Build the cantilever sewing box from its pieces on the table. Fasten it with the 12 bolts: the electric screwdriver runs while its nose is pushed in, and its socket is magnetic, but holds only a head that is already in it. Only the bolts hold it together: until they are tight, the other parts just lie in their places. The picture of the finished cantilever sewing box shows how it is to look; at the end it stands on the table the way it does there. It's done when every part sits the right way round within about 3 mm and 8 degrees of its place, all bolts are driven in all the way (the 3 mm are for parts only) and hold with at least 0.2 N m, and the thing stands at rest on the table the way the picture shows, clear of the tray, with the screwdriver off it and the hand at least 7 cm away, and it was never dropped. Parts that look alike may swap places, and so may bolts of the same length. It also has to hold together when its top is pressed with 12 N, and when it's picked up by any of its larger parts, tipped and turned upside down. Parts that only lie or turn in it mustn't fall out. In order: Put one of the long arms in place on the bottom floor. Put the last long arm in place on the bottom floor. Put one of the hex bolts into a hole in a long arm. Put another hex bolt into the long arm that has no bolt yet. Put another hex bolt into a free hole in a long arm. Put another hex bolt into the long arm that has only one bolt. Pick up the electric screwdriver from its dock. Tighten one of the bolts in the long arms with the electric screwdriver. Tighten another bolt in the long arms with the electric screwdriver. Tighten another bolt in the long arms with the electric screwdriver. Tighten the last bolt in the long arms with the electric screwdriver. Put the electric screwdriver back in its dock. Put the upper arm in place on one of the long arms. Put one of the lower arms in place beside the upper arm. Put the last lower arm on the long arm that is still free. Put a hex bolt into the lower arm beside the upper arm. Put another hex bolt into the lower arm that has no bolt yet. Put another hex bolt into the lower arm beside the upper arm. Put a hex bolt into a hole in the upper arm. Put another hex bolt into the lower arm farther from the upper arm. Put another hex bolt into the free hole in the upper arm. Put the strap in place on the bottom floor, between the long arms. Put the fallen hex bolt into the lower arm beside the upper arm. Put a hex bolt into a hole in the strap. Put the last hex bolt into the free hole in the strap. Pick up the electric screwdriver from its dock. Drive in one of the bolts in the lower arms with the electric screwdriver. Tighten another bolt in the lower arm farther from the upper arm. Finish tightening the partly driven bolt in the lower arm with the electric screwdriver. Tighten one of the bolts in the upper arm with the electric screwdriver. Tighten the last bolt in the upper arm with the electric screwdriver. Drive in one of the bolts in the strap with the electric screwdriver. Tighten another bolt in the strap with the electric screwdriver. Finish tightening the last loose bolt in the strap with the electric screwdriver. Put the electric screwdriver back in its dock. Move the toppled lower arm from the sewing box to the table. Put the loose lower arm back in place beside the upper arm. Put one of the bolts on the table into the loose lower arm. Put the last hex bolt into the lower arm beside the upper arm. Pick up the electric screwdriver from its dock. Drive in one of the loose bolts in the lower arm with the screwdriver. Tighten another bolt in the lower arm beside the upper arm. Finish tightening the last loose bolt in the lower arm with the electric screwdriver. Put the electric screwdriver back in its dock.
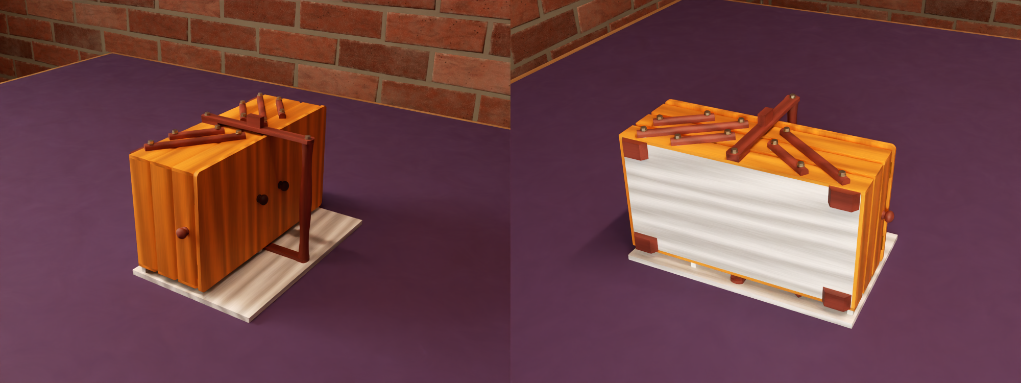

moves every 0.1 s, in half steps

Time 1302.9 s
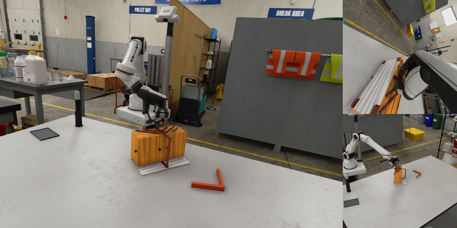C517 R491581473525588460585500552000t524555654i526576657m509562601r486558590l469556581e445489574

hold
R499498502
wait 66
R499500502
hold
